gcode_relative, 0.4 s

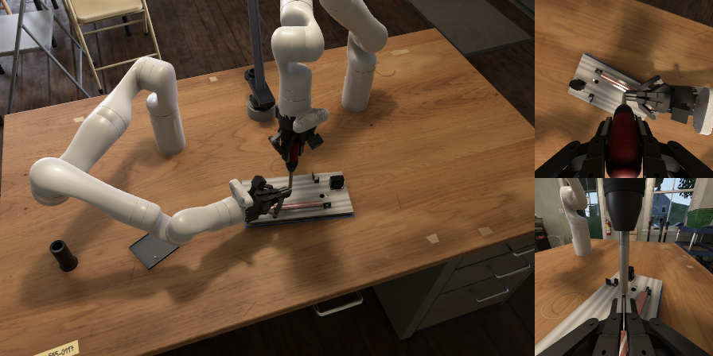R 427 -74 91, -25 94 -23, 97 26 0, 2. L 421 -49 251, 2 0 -100, 28 -96 0, 32. Camera 1155 -357 1109, -60 20 -77, 31 95 0

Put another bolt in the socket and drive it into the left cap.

T1 G91 G1 X0.0 Y0.0 Z0.0 A0.0 B0.0 C0.0 S0.0
T2 G91 G1 X-0.5 Y-0.7 Z-0.2 A0.2 B0.1 C14.3 S0.0
